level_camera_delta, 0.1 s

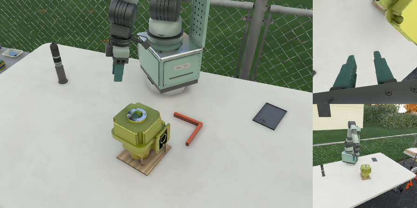R -141 547 811, -17 98 -4, 23 0 -97, 36. Camera 810, 0 65 76, 100 0 0

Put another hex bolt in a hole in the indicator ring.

R552500483500496501496
